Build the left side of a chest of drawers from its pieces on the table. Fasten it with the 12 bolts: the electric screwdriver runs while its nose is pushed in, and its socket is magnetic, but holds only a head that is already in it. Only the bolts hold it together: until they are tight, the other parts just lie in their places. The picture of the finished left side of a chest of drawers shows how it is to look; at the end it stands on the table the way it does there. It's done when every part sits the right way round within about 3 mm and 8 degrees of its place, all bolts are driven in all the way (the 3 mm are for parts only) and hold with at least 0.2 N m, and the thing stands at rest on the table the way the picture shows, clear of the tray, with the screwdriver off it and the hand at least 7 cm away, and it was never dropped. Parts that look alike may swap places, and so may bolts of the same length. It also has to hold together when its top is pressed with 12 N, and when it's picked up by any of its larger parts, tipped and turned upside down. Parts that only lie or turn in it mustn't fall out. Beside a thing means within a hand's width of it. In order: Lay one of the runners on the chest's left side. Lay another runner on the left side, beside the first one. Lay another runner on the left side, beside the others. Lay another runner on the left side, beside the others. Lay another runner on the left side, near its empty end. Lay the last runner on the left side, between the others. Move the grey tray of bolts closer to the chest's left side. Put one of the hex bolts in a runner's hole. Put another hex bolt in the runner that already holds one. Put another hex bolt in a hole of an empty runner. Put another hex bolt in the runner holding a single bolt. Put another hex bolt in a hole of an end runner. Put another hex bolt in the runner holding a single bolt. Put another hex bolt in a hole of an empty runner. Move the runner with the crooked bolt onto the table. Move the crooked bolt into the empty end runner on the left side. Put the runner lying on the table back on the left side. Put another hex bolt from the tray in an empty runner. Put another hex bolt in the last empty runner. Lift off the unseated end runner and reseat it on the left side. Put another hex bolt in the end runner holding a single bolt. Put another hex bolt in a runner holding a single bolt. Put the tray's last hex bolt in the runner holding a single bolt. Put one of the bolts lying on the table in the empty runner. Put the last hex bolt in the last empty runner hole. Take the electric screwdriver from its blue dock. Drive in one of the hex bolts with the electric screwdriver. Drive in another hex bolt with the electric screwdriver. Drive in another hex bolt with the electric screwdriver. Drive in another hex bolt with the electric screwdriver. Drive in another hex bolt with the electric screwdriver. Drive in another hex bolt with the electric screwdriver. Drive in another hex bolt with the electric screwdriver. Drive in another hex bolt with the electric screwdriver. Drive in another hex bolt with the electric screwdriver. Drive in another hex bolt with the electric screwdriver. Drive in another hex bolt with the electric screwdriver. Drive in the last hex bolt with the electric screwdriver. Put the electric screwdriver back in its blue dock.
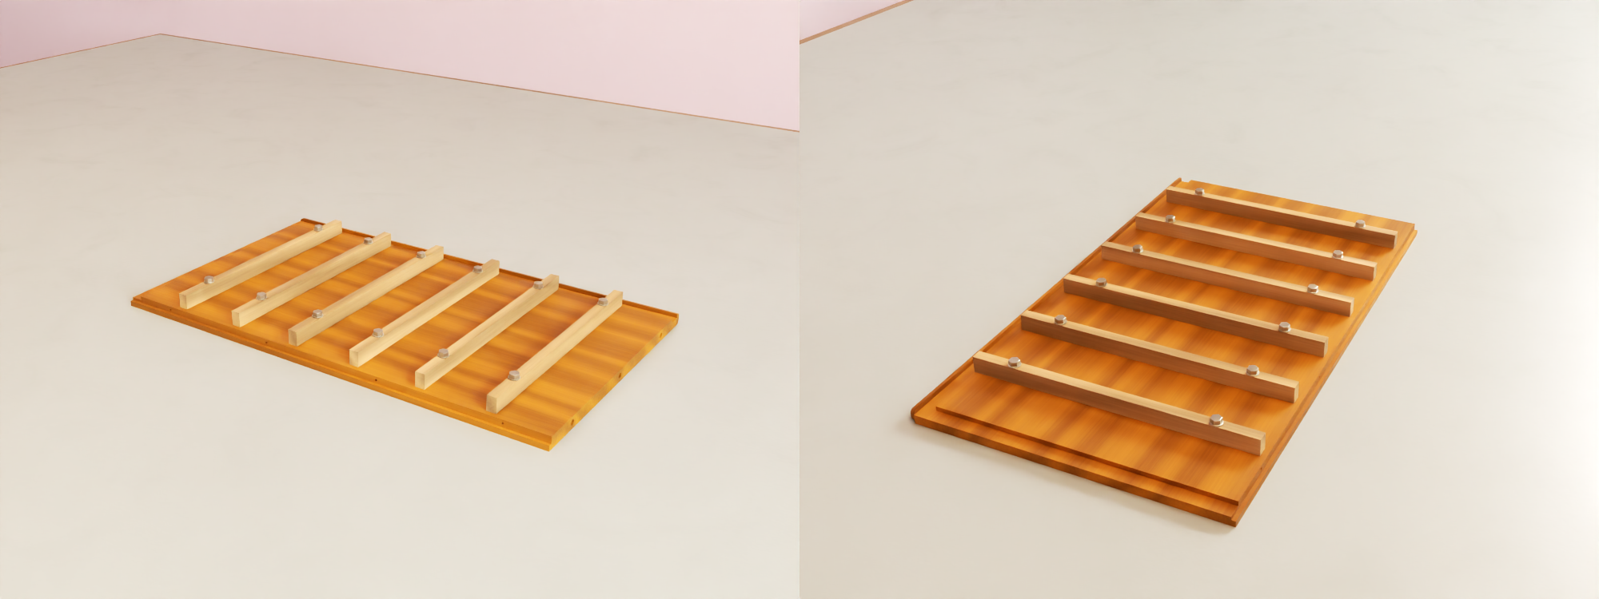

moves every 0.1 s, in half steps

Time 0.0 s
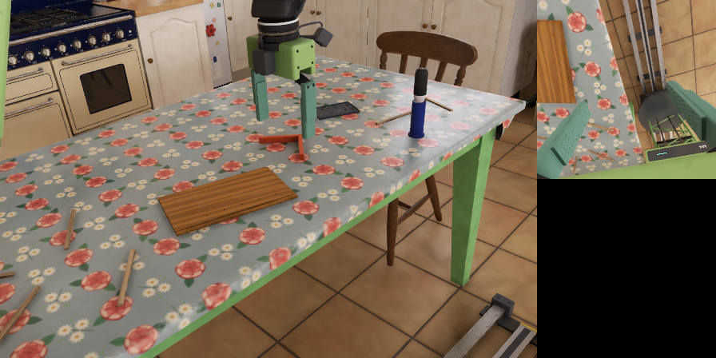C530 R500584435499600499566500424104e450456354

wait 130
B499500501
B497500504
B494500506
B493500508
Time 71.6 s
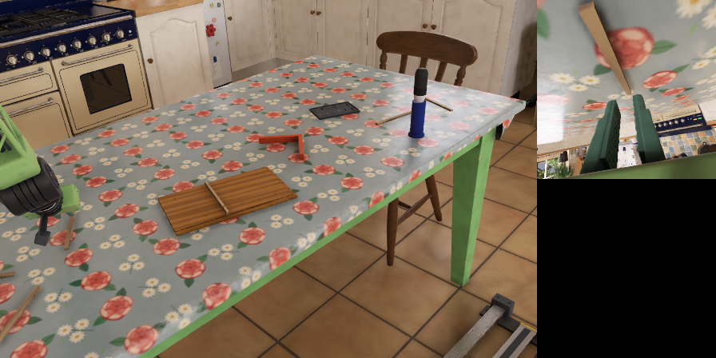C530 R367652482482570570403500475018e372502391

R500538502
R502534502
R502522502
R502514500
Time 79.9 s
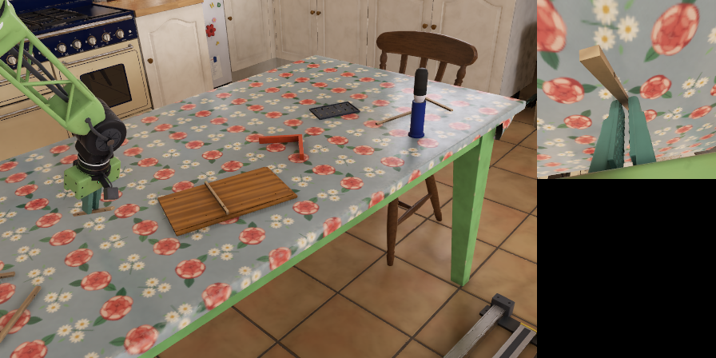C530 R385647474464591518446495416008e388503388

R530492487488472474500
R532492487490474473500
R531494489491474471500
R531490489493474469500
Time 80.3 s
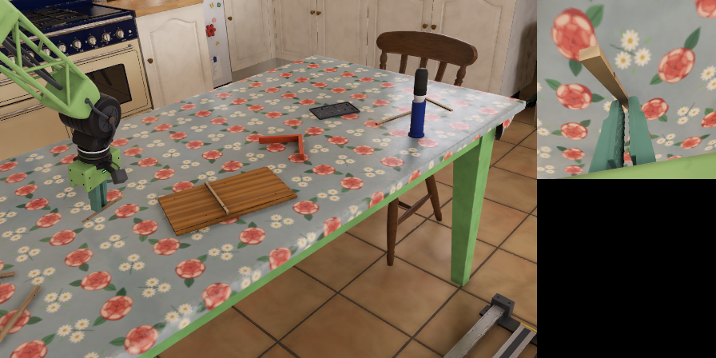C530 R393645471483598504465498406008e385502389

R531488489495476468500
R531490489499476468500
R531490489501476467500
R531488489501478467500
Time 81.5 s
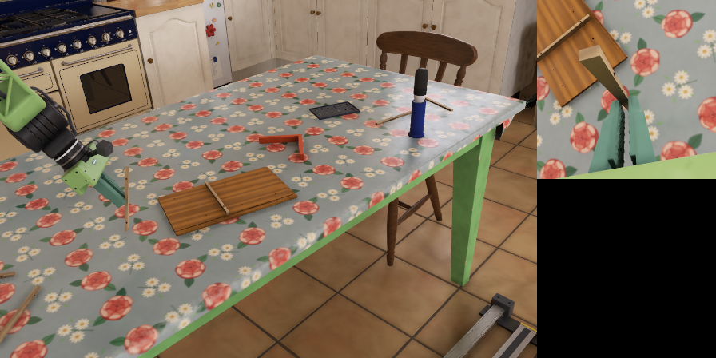C530 R412639466552585505503503400008e370498388

R521500493499492466500
R515508494498494472500
R509512494497496480500
R503516495498498488500
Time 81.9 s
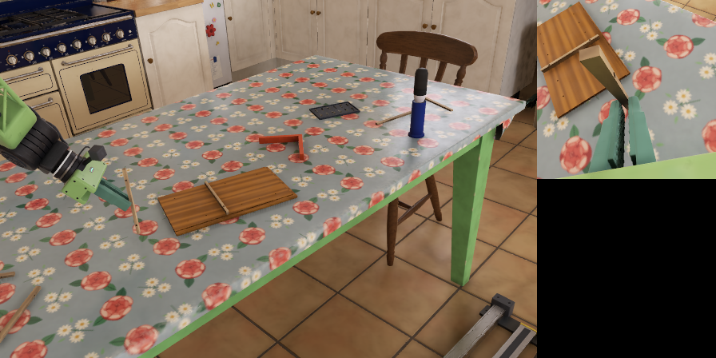C530 R416640465569573506509500400008e366502391

R501518496
R502518498
R500512498
R500506498
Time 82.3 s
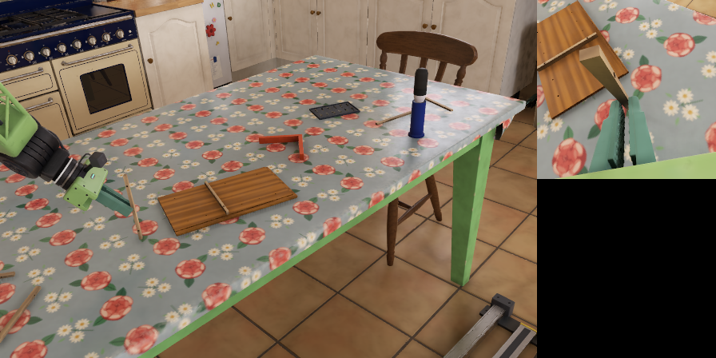C530 R416643464569572506509500400008e366505393

R498504500
hold
hold
hold
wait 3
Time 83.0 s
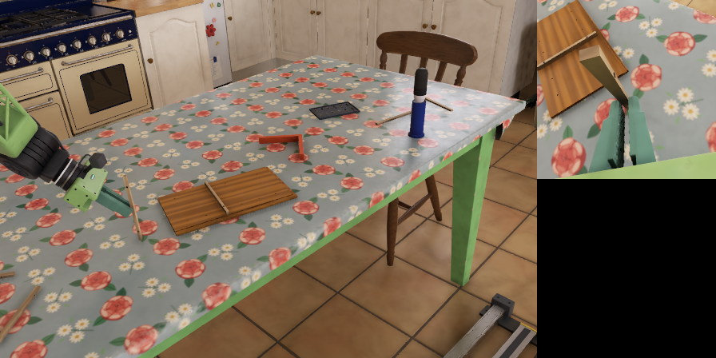C530 R416644464569572506509500400008e366505394

hold
hold
hold
R500500500500500500522
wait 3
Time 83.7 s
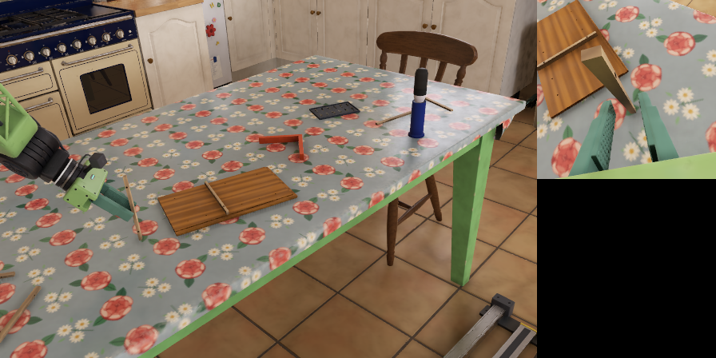C530 R416644464569572506509500400030e366505394

hold
R502500500500504500500
R502500500500510500500
R500502500500520500500
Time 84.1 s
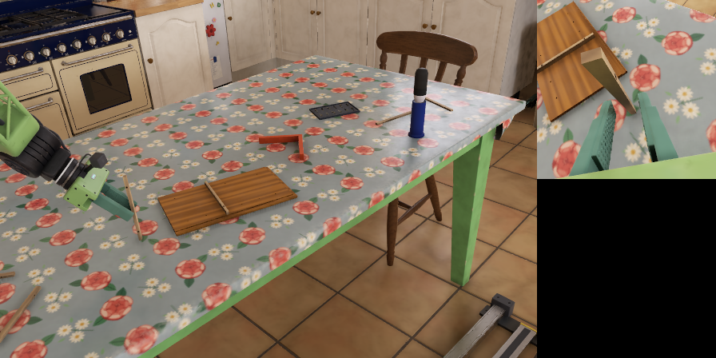C530 R416644464569572503504500400030e366506394

R498500498500528500500
R498500500500532500500
R500500498500536500500
R500502498500538500500
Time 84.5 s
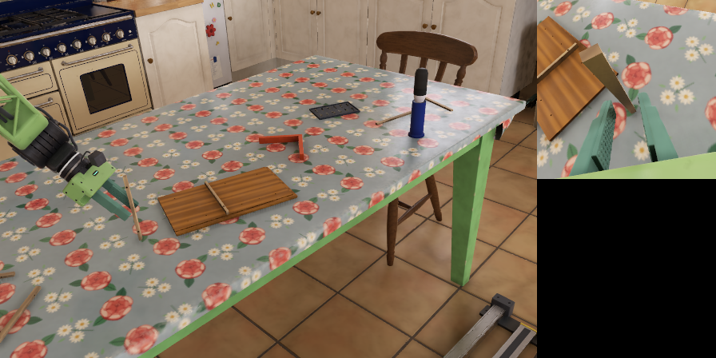C530 R416644464568572486479501402030e366511397

R500498498500540498500
R500500500500540498500
R500502500500538500500
R502500498500538500500
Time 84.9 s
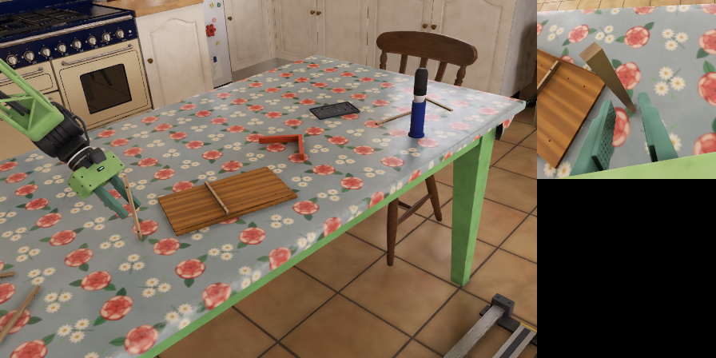C530 R415644464562572469455501411030e368518401

R502500498498538500500
R500502500498538500500
R500502498500538500500
R500502498500540500500
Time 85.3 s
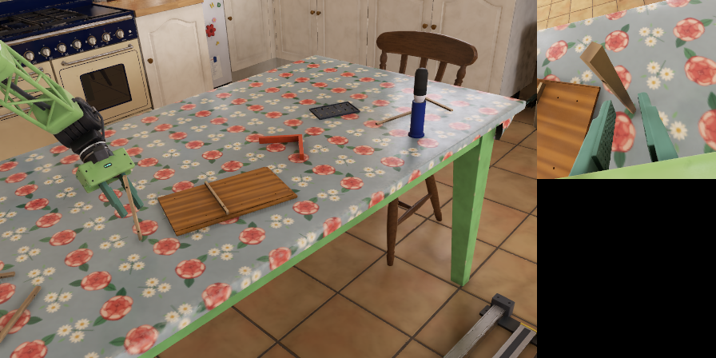C530 R415644464549572451429501429030e372526405

R502500498500540500500
R502502498500538500500
R500498498500538500500
R498500498498538500500
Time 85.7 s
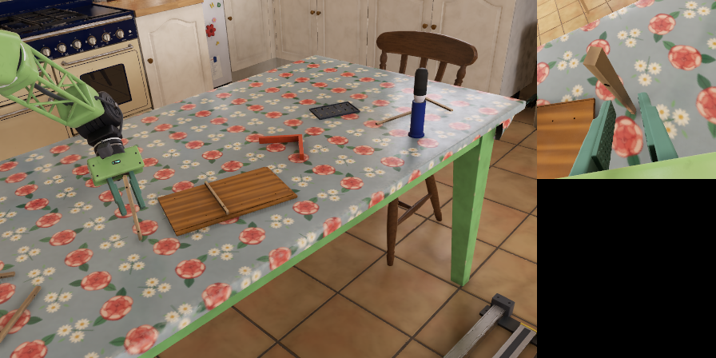C530 R415643463536572441414501449030e378533408

R498502500498538500500
R500500500500540500500
R500500500500538500500
R498500498500534500500
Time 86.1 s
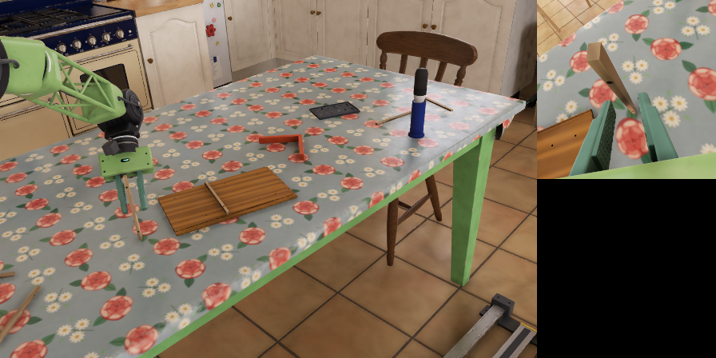C530 R415644464516572432402500478030e385540409

R498500498500528500500
R500500498500520500500
R500502500498512500500
hold
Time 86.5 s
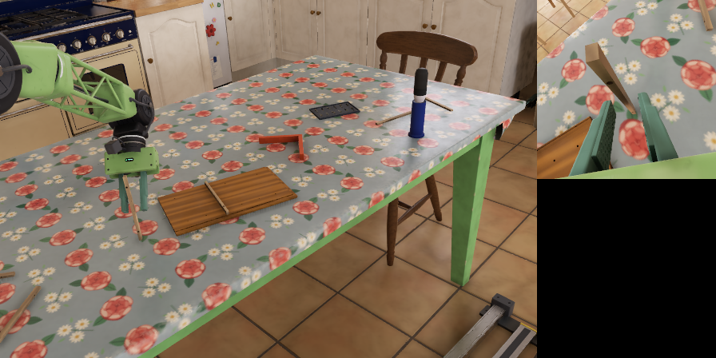C530 R414644463507572431400501490030e388543409

R500500500
hold
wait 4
R500500500500500500470
hold
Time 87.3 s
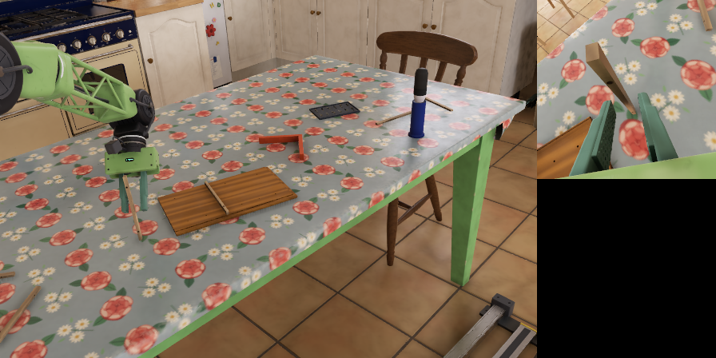C530 R414644463507571430400501491024e389543410

hold
hold
hold
hold
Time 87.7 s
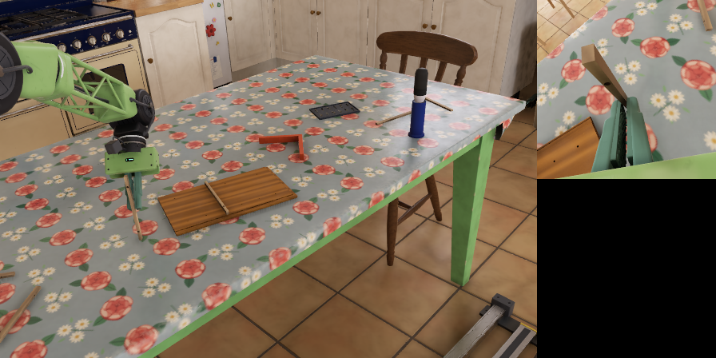C530 R414644463507571430400501491005e389543410

hold
hold
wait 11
R500494500
R500486500
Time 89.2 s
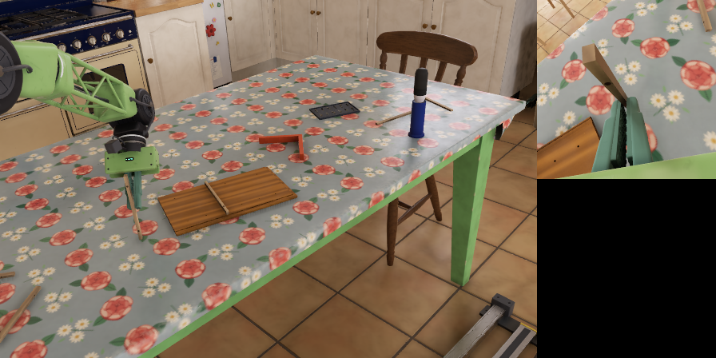C530 R414643463507571430400501491004e389543409

R500474500502500502500
R502468502504500501500
R505468507509498503500
R508476515515498504500
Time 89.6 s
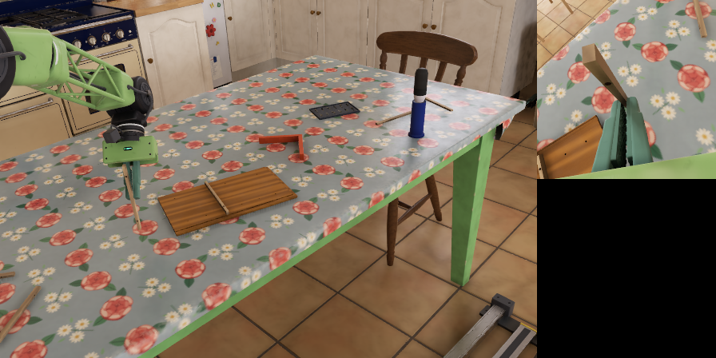C530 R415637464506574433400500490004e389537407

R515488520523496506500
R520502523532494507500
R521510529536494509500
R521512533538494510500
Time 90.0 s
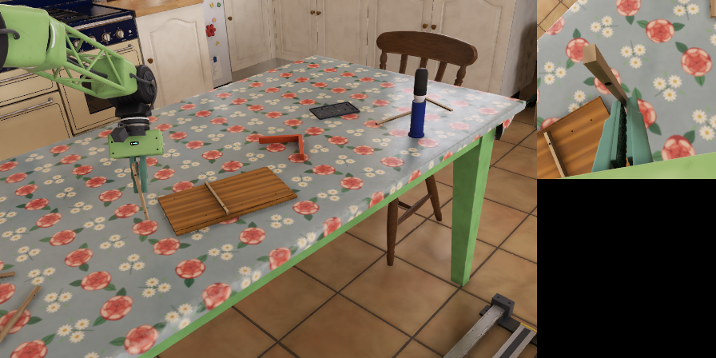C530 R419637470504588452401496486004e391529403

R524514535540494510500
R525512532540494510500
R525512532540494512500
R523512533540492512500
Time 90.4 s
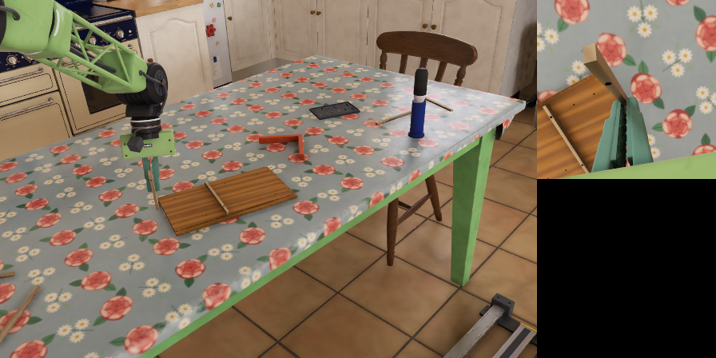C530 R424640477498598479402493479004e396520397

R521512533540492510500
R521512531540494510500
R521514531540494510500
R523514533538494510500
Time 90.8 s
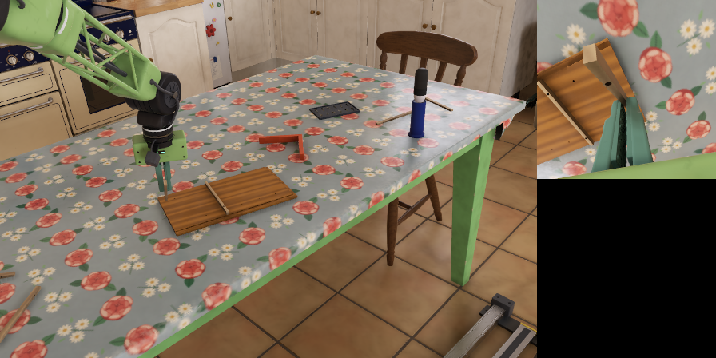C530 R429643484491599506404493472004e402514392

R521512533538494510500
R521512533540494512500
R523510531540494510500
R525512528538494510500
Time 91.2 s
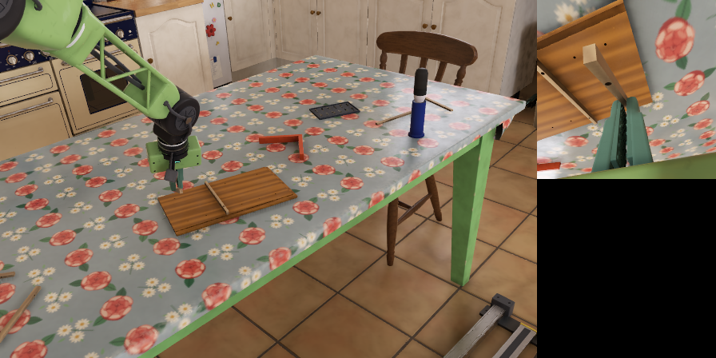C530 R433645490483593533406495466004e409513388

R522512525534494511500
R524512523534494509500
R520510523534494509500
R520512521532494509500
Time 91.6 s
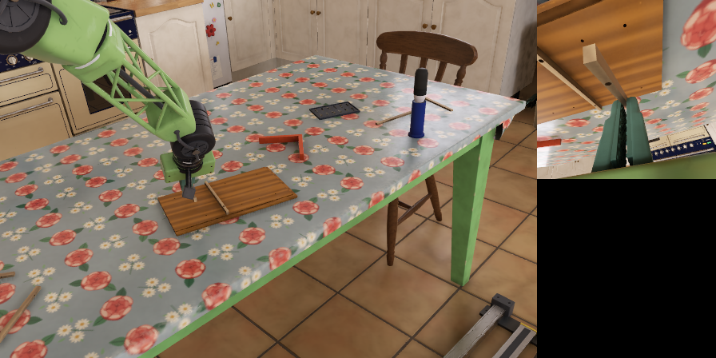C530 R438647495475581553408497461004e417516387

R520516523530496509500
R517524520525496506500
R512530514519496505500
R505532507511498502500
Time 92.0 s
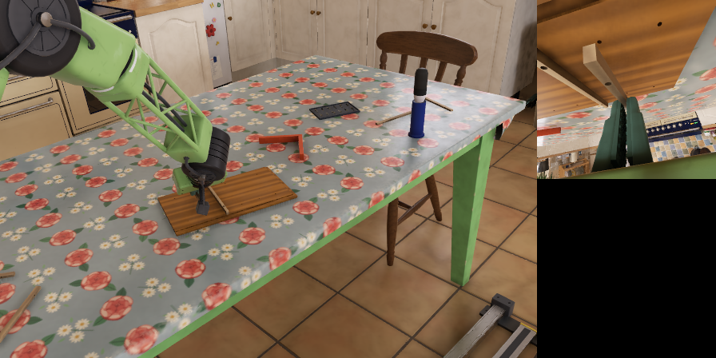C530 R441653499470571564409500458004e423523388

R503530504504500501500
R502520500
R502514500
hold
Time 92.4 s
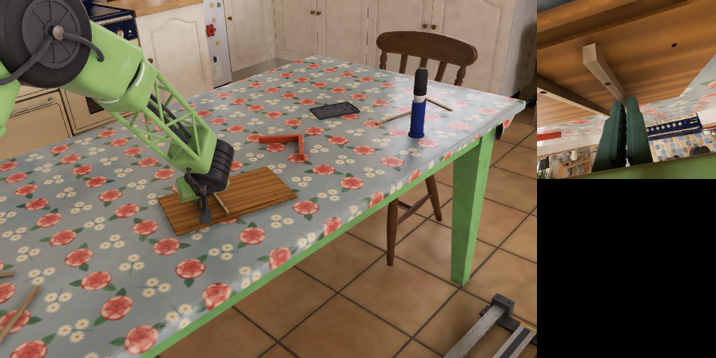C530 R442657499470570565409500458004e425527389

R500502500
hold
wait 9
R500502500
R500504500
